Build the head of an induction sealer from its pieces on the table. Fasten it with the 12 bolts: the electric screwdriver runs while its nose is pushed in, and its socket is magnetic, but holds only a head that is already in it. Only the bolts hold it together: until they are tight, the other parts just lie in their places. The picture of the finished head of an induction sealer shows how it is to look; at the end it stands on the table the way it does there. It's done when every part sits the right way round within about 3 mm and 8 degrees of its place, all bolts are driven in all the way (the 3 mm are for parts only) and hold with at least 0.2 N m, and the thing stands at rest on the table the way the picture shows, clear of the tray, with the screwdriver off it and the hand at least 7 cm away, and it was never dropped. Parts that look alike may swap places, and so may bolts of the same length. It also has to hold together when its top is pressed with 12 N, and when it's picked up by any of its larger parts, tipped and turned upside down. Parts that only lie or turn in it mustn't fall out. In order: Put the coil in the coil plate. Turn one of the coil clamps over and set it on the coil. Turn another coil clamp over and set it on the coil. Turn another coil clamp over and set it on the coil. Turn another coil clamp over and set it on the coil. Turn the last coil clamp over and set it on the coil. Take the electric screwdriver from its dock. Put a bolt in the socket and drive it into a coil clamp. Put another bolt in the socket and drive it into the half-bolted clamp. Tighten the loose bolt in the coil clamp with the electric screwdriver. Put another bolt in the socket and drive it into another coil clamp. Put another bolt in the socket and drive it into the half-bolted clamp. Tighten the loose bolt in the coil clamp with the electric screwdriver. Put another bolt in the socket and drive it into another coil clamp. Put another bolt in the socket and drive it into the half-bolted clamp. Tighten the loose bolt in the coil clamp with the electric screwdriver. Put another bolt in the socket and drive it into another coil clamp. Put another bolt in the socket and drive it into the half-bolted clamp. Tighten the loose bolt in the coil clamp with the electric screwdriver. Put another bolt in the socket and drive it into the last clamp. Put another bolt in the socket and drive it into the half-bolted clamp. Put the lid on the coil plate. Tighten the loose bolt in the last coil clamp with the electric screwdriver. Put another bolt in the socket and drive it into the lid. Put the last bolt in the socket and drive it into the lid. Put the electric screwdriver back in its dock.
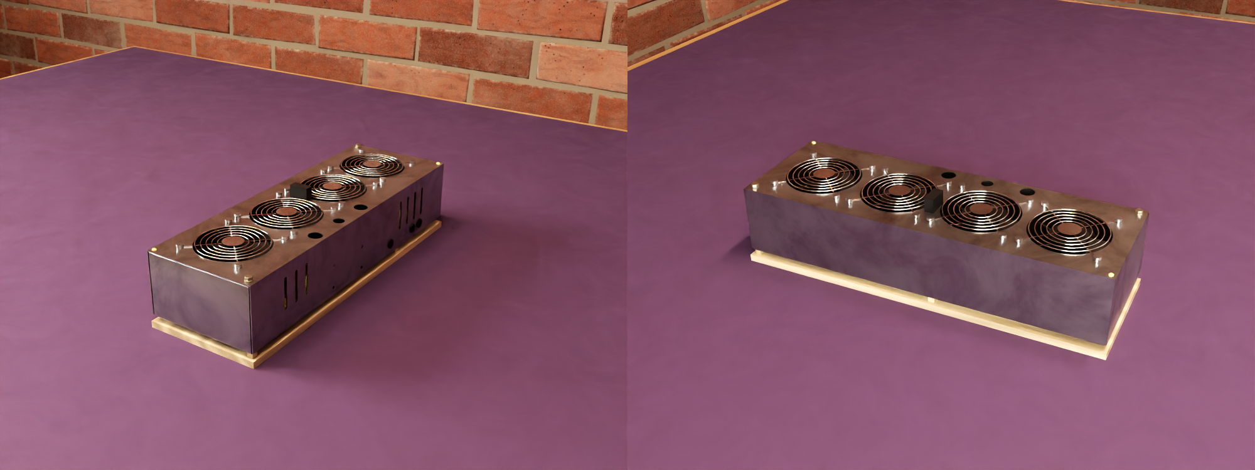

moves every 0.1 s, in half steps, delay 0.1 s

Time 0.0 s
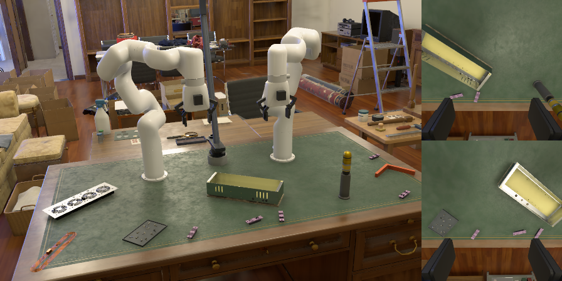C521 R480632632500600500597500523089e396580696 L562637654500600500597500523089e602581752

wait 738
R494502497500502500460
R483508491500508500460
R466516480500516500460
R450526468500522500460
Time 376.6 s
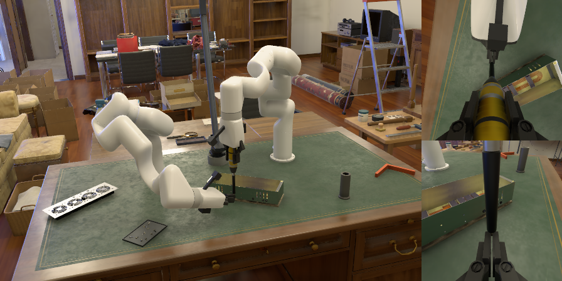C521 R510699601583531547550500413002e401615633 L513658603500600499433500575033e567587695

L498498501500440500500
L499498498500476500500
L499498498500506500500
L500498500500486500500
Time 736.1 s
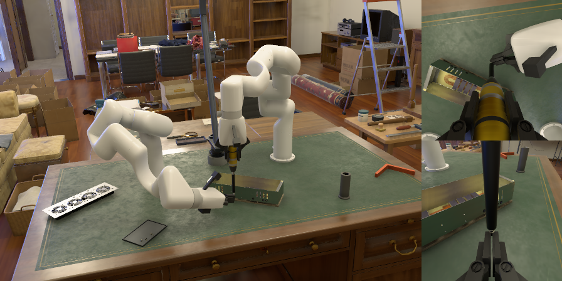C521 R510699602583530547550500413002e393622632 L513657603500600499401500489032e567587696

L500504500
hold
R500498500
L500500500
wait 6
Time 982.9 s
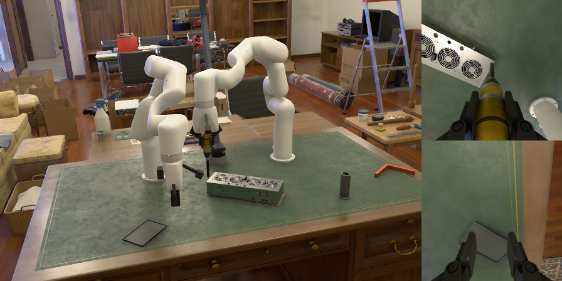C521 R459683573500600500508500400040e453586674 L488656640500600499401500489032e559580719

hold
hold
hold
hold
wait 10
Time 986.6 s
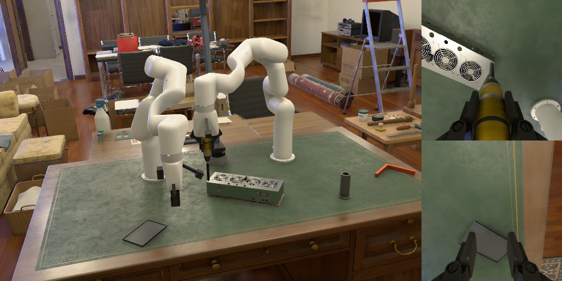C521 R459683573500600500508500400040e453586674 L488661640499600499401499489032e559580719

L497502499
L499500503
hold
L504500503
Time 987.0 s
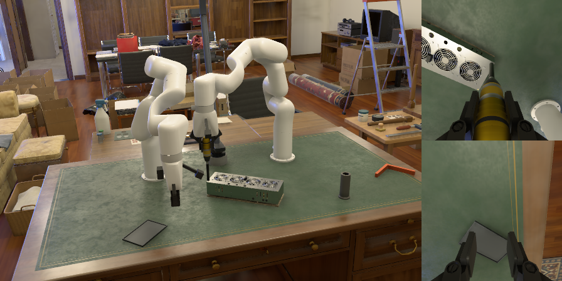C521 R459683573500600500508500400040e453586674 L488661640500600498401499489032e559580719

L502500499
hold
L499500498
L497500502
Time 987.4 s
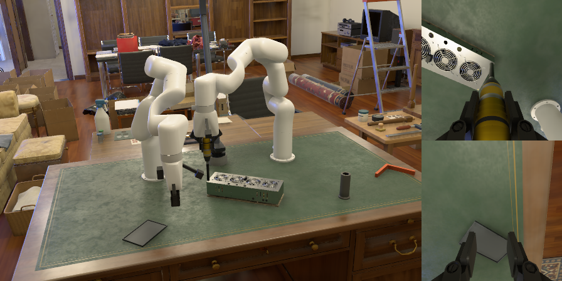C521 R459683573500600500508500400040e453586674 L488661640499600499401499489032e559580719

L499500503
L502500503
hold
hold
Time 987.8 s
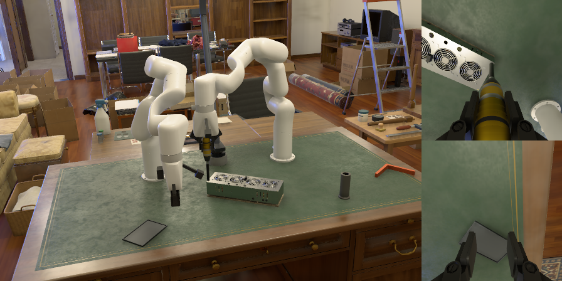C521 R459683573500600500508500400040e453586674 L488661641499600498401499489032e559580719

L500500500
hold
hold
hold
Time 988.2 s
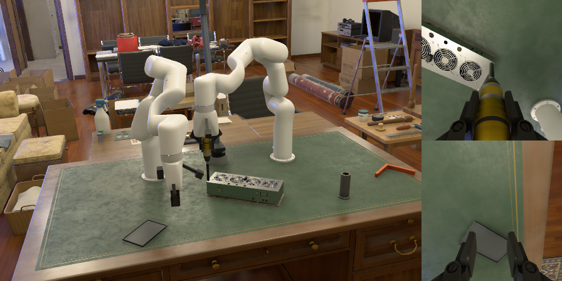C521 R459683573500600500508500400040e453586674 L488661640499600498401499489032e559580719

hold
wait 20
L500502500e490502503
L500506500
L501508502
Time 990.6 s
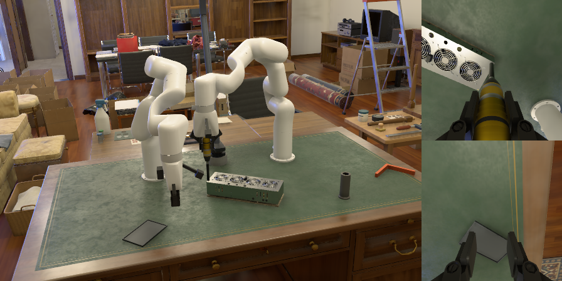C521 R459683573500600500508500400040e453586674 L488661640499600499401499489032e558581720

L501510502
L502510503
L501512502
hold
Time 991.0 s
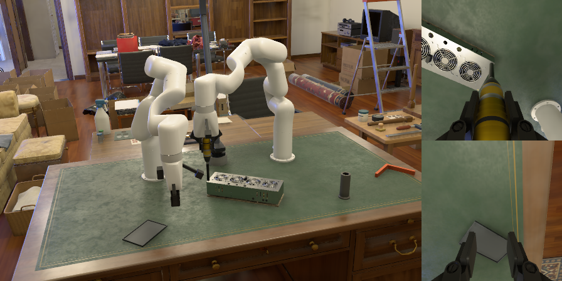C521 R459683573500600500508500400040e453586674 L488661640499600498401499489032e558581720

hold
L501510502
L501512502
hold
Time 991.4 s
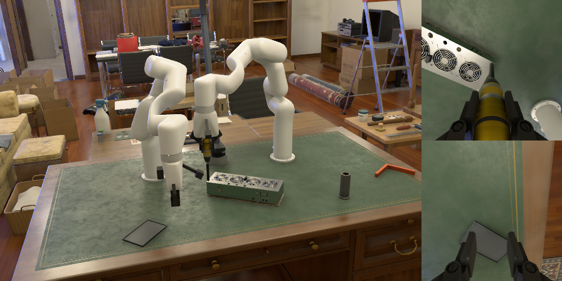C521 R459683573500600500508500400040e453586674 L488662640499600499401499489032e558581720

hold
L504512503
hold
hold
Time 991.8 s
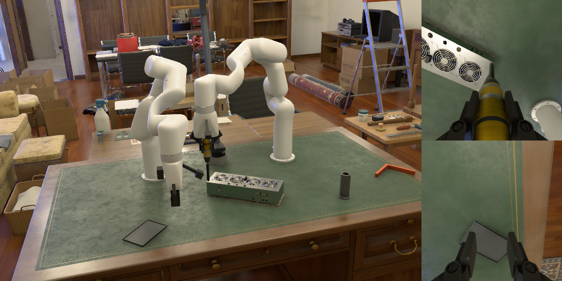C521 R459683573500600500508500400040e453586674 L488662640499600498401499489032e558581720

hold
L501512502
hold
hold
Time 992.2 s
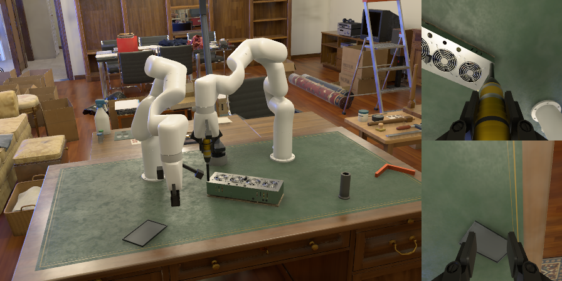C521 R459683573500600500508500400040e453586674 L488662640499600499401499489032e558581720

hold
hold
L501512502
hold
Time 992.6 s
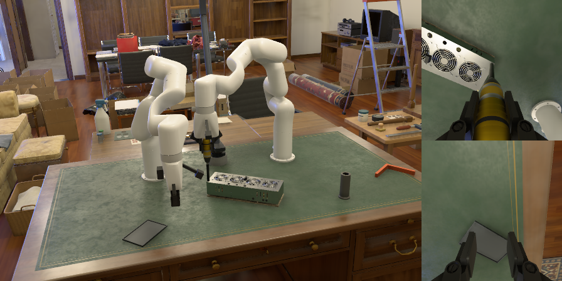C521 R459683573500600500508500400040e453586674 L488662640499600499401499489032e558581720

hold
hold
hold
hold
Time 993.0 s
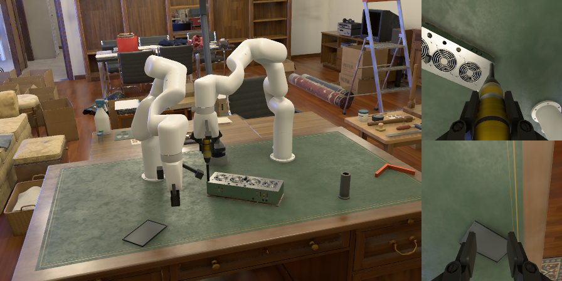C521 R459683573500600500508500400040e453586674 L488662640499600499401499489032e558581720

hold
hold
hold
hold
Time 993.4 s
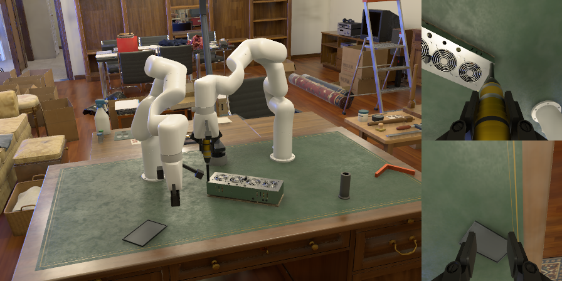C521 R459683573500600500508500400040e453586674 L488662640499600499401499489032e558581720

hold
hold
hold
hold
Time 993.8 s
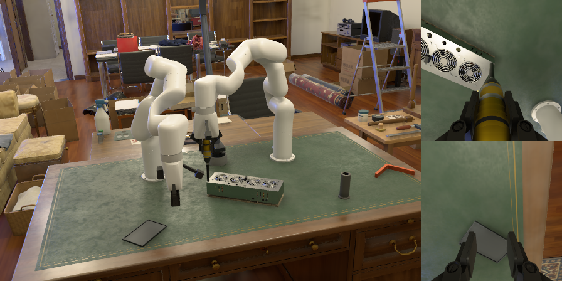C521 R459683573500600500508500400040e453586674 L488663640499600499401499488032e558581720

hold
hold
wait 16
L501506502
L501502502
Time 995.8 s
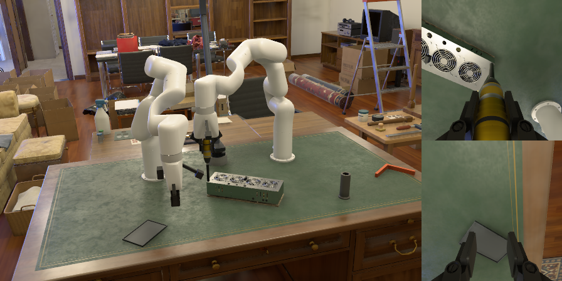C521 R459683573500600500508500400040e453586674 L488662640499600499401499489032e558581720

L500498500502496499500
L500498500502494499500
L497496499500492500500
L499494498500494500500
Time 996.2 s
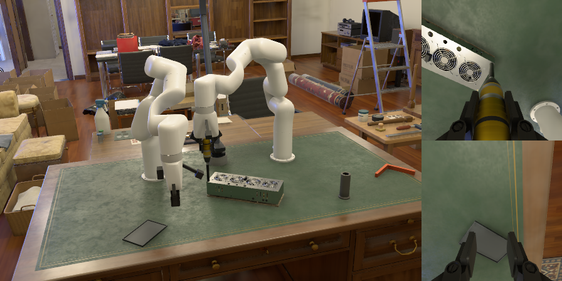C521 R459683573500600500508500400040e453586674 L488662640500600499401500486032e558581720

L499492498
L499488498
hold
hold
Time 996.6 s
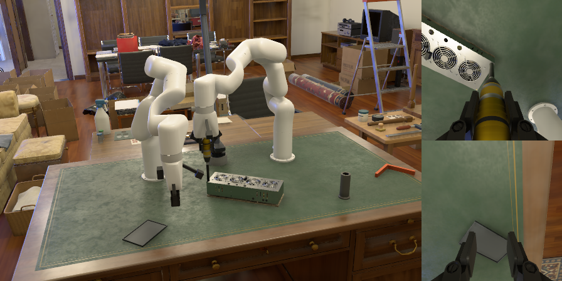C521 R459683573500600500508500400040e453586674 L487661640500600499401500484032e558581720

hold
L499498498
hold
hold
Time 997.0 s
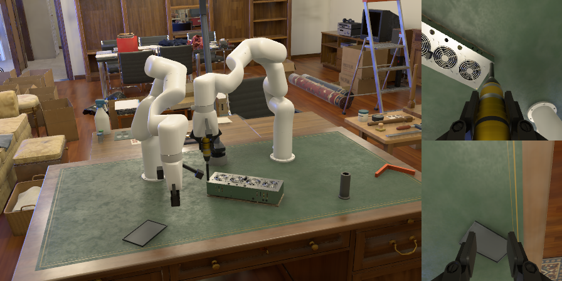C521 R459683573500600500508500400040e453586674 L487660640500600499401500484032e557581720

hold
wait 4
L501494502
L503480501500498500500
L511462499500496500500
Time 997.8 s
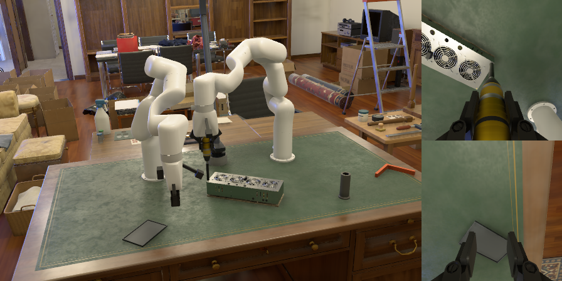C521 R459683573500600500508500400040e453586674 L488659640500600499401500484032e558581720

L534446495500492500500
L561442491500486500500
L584450487500478500500
L601464487502474499500
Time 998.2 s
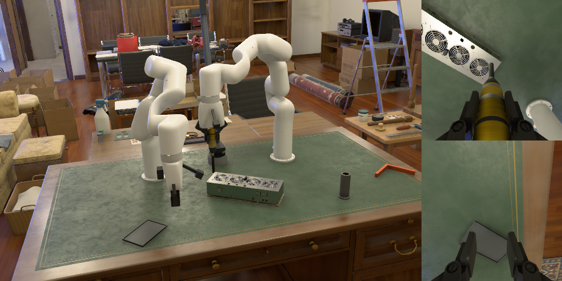C521 R459683573500600500508500400040e453586674 L498649639500600498403499475032e567578721

L608480488502474499500
L606490489500474500500
L606496489500474500500
L614500486500472500500
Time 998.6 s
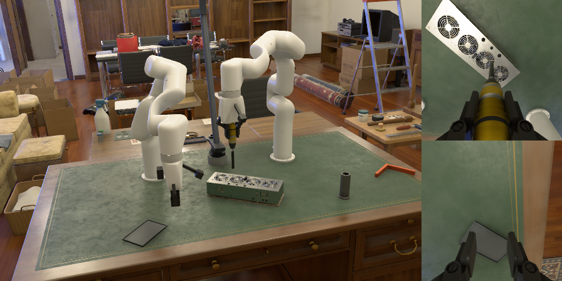C521 R459683573500600500508500400040e453586674 L520646636500600499410499457032e582576724

L611500486502472499500e563502515
L613500485502472499500
L611498486500474500500
L615498488500474500500
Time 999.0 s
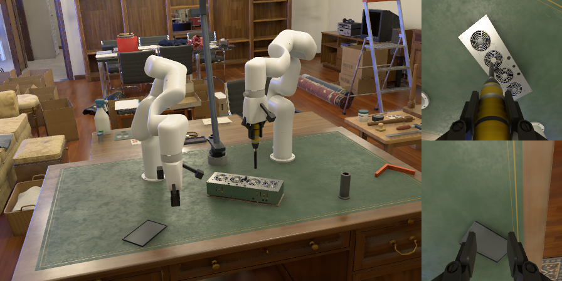C521 R459683573500600500508500400040e453586674 L543647633500600499420499440032e594576728

L616496490500472500500
L616494490502472499500e540508521
L610496491502474499500
L612496487499474498500
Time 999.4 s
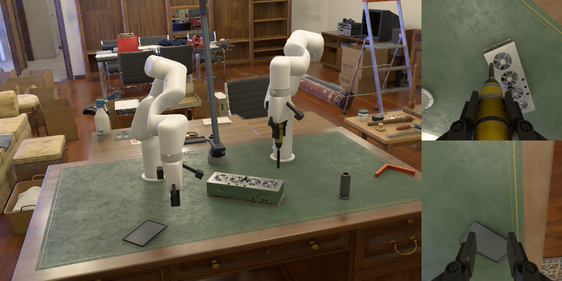C521 R459683573500600500508500400040e453586674 L567646631500600499433500426032e602578732

L608498488499474498500
L612498487500472500500e513504511
L608500488500472500500
L612502487500472500500
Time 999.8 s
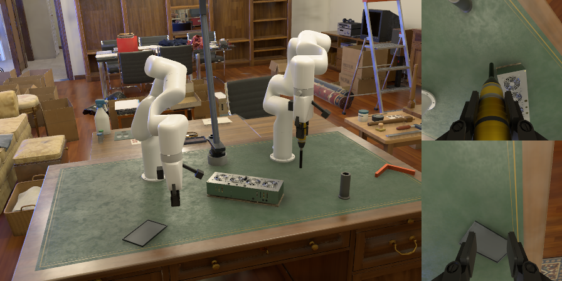C521 R459683573500600500508500400040e453586674 L590646629500600499449499414032e605579735

L608502488500474500500e494498497
L612498487499474498500
L610498488501474497500
L605496487500474500500e479494475
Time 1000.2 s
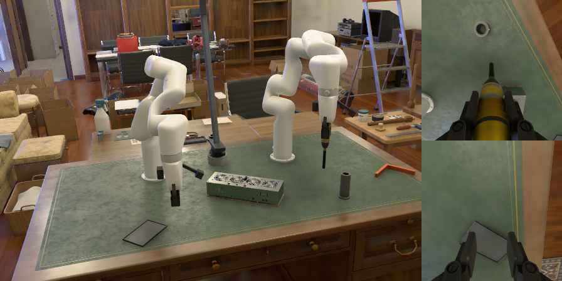C521 R459683573500600500508500400040e453586674 L612646627501600500465500406032e602578733

L588496489500478500500
L574496493499482498500
L543502494499490498500
L528504496499492498500
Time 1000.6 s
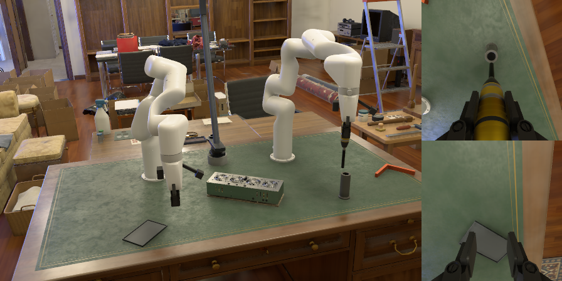C521 R459683573500600500508500400040e453586674 L627646625501600500478500402032e597577728

L511504496
hold
hold
hold
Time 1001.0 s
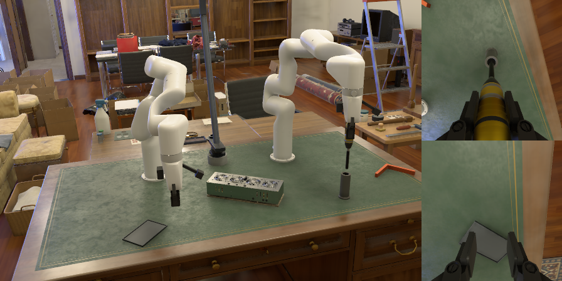C521 R459683573500600500508500400040e453586674 L629647625501600499480500402032e596577727

hold
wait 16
L500504500
L501516502
L501530502
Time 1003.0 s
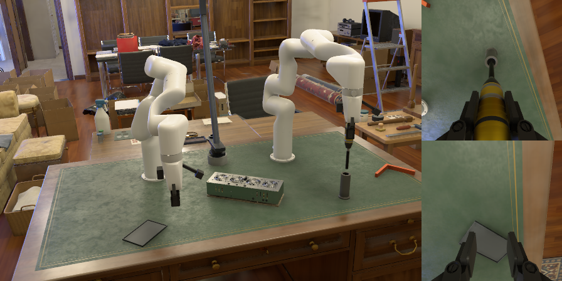C521 R459683573500600500508500400040e453586674 L629648625501600500480500402032e596577727

L500536500e500500496
L499544498
L500554500
L499564498
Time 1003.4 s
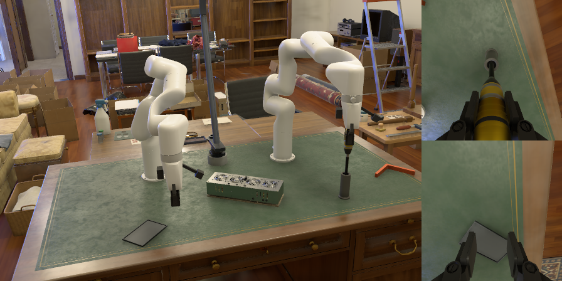C521 R459683573500600500508500400040e453586674 L629656625501600500480500402032e593577724

L501572497e416502444
L501572497
L504564500
L505548502
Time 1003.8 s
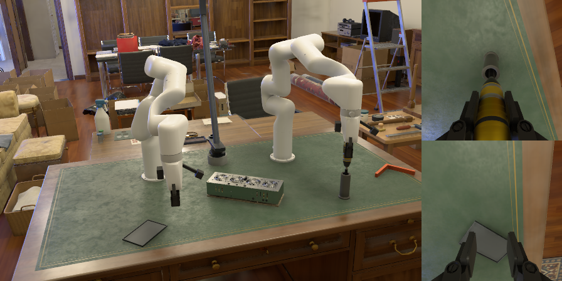C521 R459683573500600500508500400040e453586674 L629670625501600500479500402032e579578714

L500532500
L500520500
L500512500
L500510500
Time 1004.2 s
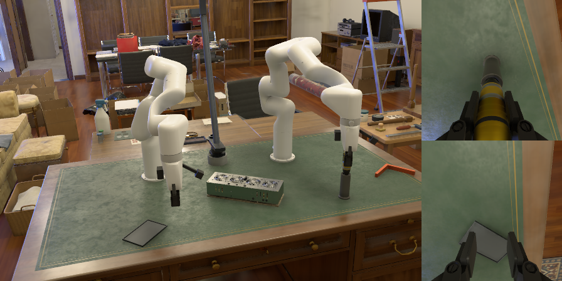C521 R459683573500600500508500400040e453586674 L629677625501600499480500402032e577579711

hold
L502502499500500500518
hold
hold
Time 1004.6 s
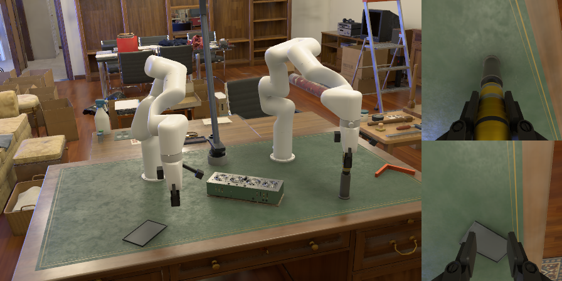C521 R459683573500600500508500400040e453586674 L629678625501600500479500402033e577579710

hold
hold
hold
hold
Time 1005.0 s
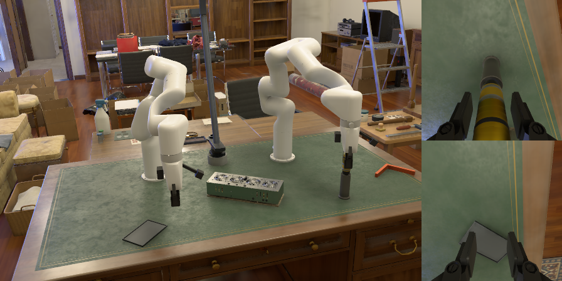C521 R459683573500600500508500400040e453586674 L629678625501600500479500402050e577579710

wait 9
L500496500
L500482500
L500462500
L502438499
